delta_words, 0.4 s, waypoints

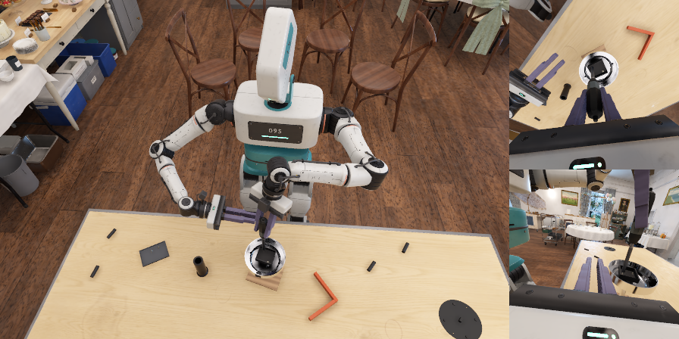R -40 1053 621, 98 12 -14, -14 0 -99, 14. L -3 950 512, -19 95 -24, 78 0 -63, 30. Base. Camera 2026, -2 77 63, 100 3 0

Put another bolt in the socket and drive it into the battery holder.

R right 0 tipright 1 L down 6 away 1 tipaway 0 close 30 B500500500
